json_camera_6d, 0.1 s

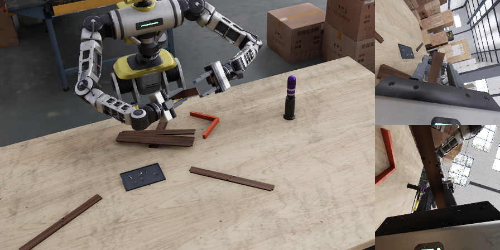R -23 -113 1757, 70 -46 54, -42 -89 -20, 28. L 45 -137 1723, -70 46 -54, -42 -88 -21, 46. Base. Camera 1139, -7 -81 -59
{"right": {"position": [-0.023, -0.113, 1.757], "rotation": [-0.576, 0.082, 0.814, -0.416, -0.886, -0.205], "gripper": 0.028}, "left": {"position": [0.045, -0.137, 1.723], "rotation": [0.579, -0.077, -0.812, -0.415, -0.885, -0.212], "gripper": 0.046}, "base": [0.000, 0.000, 0.000]}

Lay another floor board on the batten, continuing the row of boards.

{"right": {"position": [-0.023, -0.113, 1.757], "rotation": [-0.576, 0.081, 0.813, -0.415, -0.886, -0.206], "gripper": 0.015}, "left": {"position": [0.041, -0.134, 1.721], "rotation": [0.579, -0.081, -0.812, -0.427, -0.878, -0.217], "gripper": 0.046}, "base": [0.000, 0.000, 0.000]}
